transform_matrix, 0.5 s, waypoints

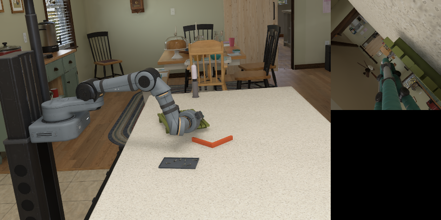R 697 213 69, 34 93 -14, -5 -13 -99, 5. Base. Camera 713 -1645 631, -10 96 -27, 99 8 -8
matrix: 0.941 -0.046 0.336 0.697 -0.339 -0.130 0.932 0.213 0.001 -0.990 -0.138 0.069; gripper: 0.005
base: 0.000 0.000 0.000

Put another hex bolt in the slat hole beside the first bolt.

matrix: 0.941 -0.047 0.334 0.690 -0.337 -0.130 0.933 0.214 0.000 -0.990 -0.138 0.059; gripper: 0.000
